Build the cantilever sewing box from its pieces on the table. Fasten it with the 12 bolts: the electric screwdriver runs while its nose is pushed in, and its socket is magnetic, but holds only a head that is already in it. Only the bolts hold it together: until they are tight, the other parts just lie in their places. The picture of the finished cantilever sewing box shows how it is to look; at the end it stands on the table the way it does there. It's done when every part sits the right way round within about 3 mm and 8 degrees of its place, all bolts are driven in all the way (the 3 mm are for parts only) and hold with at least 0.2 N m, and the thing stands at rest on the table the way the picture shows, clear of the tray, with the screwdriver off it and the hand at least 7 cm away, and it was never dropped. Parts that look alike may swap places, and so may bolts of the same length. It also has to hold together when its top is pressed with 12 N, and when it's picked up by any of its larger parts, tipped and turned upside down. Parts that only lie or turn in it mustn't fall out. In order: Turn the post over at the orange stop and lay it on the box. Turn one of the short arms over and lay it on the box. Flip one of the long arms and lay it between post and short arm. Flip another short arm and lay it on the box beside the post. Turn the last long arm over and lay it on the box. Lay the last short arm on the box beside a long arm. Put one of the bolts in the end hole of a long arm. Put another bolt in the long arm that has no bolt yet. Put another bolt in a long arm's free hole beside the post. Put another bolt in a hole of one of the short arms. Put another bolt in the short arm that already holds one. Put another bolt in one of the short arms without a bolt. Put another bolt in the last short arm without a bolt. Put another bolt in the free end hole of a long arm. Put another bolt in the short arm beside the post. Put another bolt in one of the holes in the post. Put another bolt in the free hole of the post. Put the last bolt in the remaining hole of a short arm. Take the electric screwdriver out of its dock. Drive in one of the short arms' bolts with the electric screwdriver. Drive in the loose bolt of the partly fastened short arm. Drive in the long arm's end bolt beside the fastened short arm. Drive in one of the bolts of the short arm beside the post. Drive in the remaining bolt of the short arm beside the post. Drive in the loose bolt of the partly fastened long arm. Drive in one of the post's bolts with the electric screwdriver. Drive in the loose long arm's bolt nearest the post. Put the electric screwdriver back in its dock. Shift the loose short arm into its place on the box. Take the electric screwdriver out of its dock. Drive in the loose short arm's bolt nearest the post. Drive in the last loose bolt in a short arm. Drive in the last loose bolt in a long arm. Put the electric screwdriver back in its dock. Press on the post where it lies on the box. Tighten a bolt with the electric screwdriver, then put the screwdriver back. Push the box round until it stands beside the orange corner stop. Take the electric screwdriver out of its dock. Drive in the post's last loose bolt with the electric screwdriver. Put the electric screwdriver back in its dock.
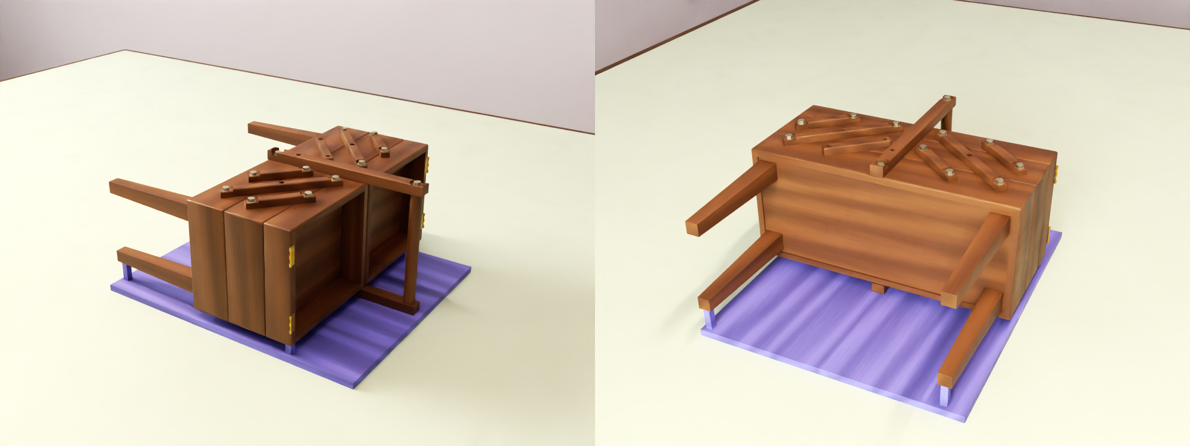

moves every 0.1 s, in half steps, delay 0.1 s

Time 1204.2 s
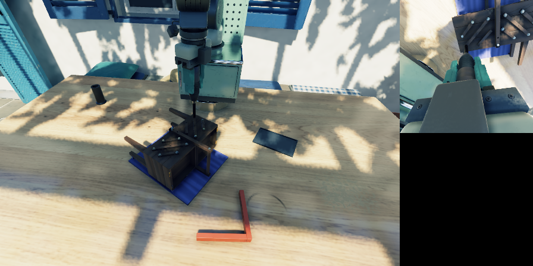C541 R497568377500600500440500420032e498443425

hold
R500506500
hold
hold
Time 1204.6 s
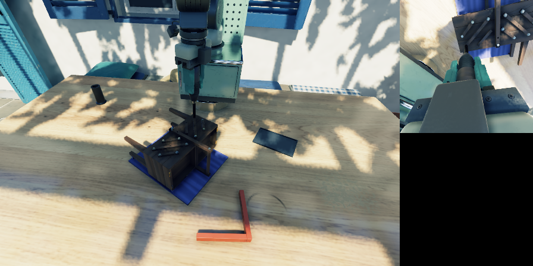C541 R497568377500600500440500420032e498443425

R500508500
hold
R500506500
hold
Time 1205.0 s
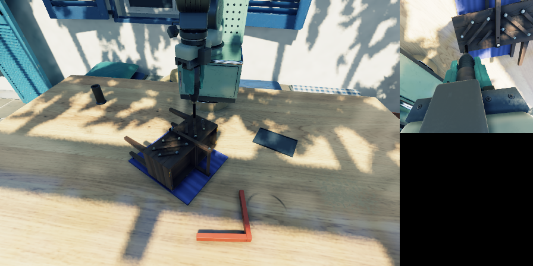C541 R497568377500600500440500420032e498443424

hold
hold
hold
R500508500
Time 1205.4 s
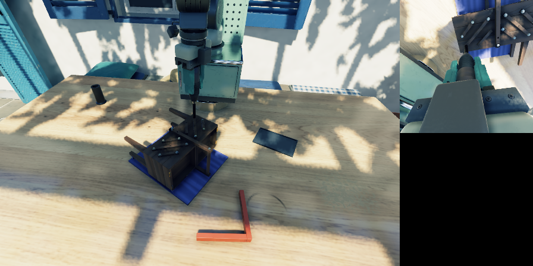C541 R497568377500600500440500420032e498443424

hold
R500506500
hold
hold
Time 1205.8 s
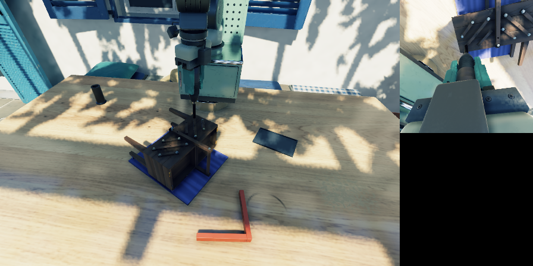C541 R497568377500600500440500420032e498443424

hold
R500508500
hold
R500506500
